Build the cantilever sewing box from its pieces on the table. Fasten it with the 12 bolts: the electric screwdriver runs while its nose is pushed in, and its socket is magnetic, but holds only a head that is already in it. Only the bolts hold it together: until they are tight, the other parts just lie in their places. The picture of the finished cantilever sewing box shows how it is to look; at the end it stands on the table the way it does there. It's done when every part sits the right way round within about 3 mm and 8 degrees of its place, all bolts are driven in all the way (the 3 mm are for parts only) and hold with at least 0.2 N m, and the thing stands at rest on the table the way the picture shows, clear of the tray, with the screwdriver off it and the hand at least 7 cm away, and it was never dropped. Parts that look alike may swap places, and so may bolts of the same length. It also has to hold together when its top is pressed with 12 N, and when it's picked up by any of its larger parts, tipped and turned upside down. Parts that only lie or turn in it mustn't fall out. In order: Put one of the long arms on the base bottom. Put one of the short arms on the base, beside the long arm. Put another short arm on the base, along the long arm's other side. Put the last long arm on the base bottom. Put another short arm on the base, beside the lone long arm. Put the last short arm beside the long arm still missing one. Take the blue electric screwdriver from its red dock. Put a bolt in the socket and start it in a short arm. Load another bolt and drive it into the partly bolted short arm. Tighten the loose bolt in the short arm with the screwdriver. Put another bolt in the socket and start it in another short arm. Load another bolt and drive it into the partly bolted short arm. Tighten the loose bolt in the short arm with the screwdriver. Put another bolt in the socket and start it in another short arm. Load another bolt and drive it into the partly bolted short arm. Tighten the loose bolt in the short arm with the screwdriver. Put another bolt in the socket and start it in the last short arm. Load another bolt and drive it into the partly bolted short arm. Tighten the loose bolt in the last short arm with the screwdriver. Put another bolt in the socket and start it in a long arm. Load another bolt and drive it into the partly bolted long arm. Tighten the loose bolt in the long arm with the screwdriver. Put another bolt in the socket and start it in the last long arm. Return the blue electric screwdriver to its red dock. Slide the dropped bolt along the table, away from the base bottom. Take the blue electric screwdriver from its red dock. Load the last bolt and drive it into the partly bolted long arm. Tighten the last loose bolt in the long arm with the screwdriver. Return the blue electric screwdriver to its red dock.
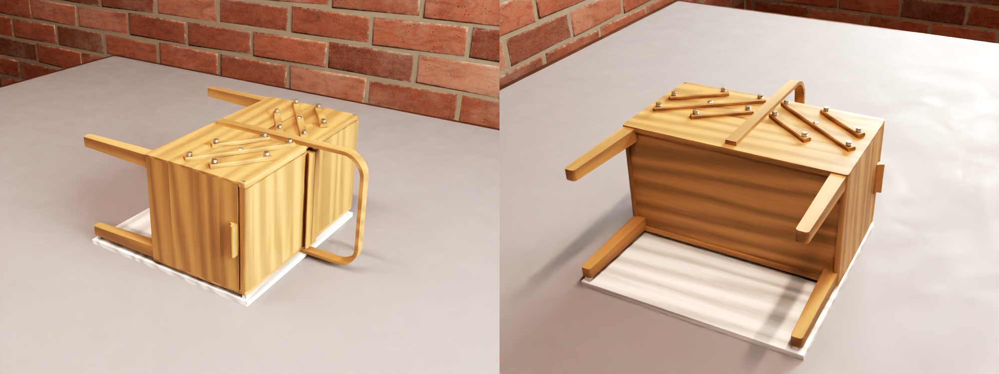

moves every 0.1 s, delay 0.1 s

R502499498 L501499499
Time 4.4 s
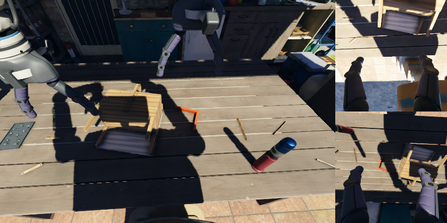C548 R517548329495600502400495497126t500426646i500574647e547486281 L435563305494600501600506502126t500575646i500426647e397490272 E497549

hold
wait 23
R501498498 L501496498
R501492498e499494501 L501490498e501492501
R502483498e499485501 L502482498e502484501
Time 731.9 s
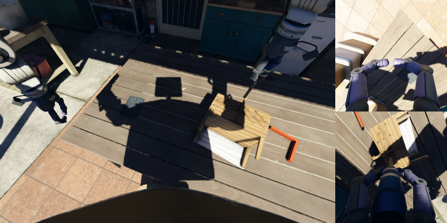C555 R584583349495600499412495453022t500479645i500519646e597504295 L401619325500600495468505595008t500512630i500488631e380523284 E500555

B500500499
B500503493
B500507482
B500513469
B501517456
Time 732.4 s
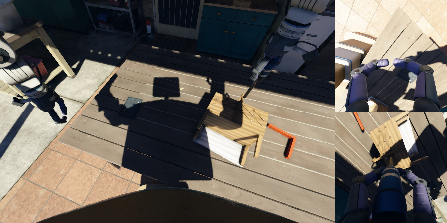C555 R583584349495600499412495453022t500479645i500519646e597504295 L401619325500600495468505594008t500512630i500488631e379523284 E500555

B501521445
B501525436
B502528430
L500498498 B502531423
B502531421
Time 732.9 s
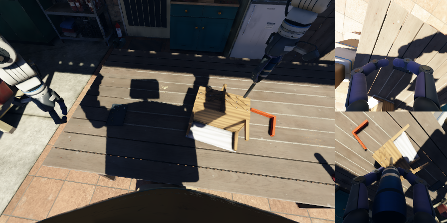C555 R584583349495600499412495453022t500479645i500519646e597504298 L401619325500600495468505594008t500512630i500488631e380523281 E500555

B502531421
B502530422
B502529425
B502528430
B501524439
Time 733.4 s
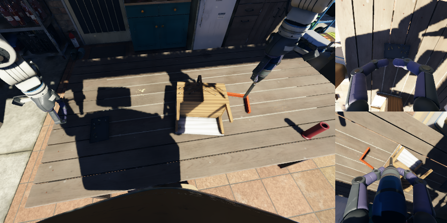C555 R584583349495600499412495453022t500479645i500518646e597504295 L401619325500600494468505594008t500512630i500488631e380523284 E500555

B501520449
B501517458
B500511471
Rt500521491 B500506484
hold
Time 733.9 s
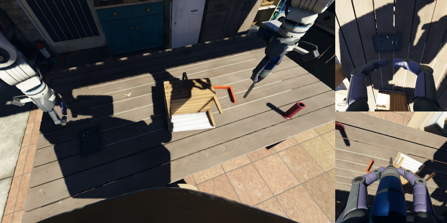C555 R584583349495600499412495453022t500480645i500518646e598504295 L401619325500600494468505594008t500512630i500488631e380523283 E500555

hold
hold
hold
hold
hold
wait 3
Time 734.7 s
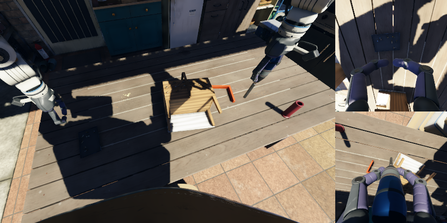C555 R584583349495600499412495453022t500479645i500518646e597504295 L401619325500600495468505594008t500512630i500488631e380523284 E500555

hold
L501500499
L501506499
L501514499e502515505
L501524500
L501533501
L501539501
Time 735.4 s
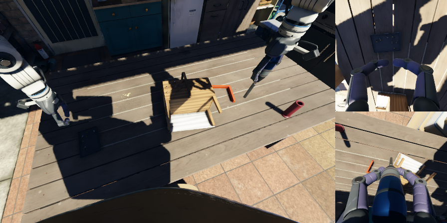C555 R584583349495600499412495453022t500479645i500518646e597503295 L401624325500600494467505594008t500512630i500488631e380527285 E500555

L501543500
L501545499
L501544499501501500500e511534507
L501541499
L501538499
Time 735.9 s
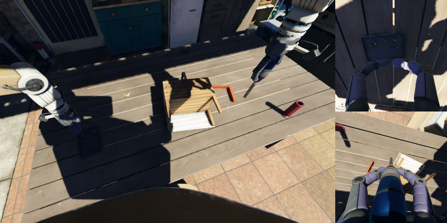C555 R584583349495600499412495453022t500479645i500518646e597503295 L402647326500600494468506595008t500512630i500488631e385542290 E500555

L501527500
L501517499
L501507499
hold
hold
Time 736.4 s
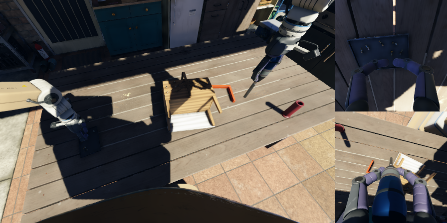C555 R584583349495600499412495453022t500479645i500518646e597503295 L402661326500600494468506595008t500512630i500488631e389551292 E500555

hold
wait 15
L500500499501500502500t500501500
L498503498503501505500
L497506498504502508500t500502500i500499500
L496507497505503511500t500501500
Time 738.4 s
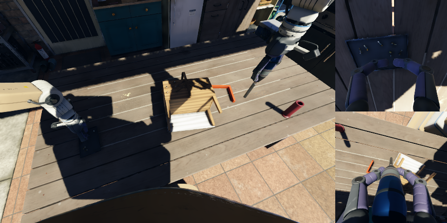C555 R584583349495600499412495453022t500479645i500518646e597503295 L402662326497600496469503595008t500513630i500488631e390552292 E500555

L497508497505503511500t500501500
L497508497504502510500i500499500
L497505498503502508500
hold
hold
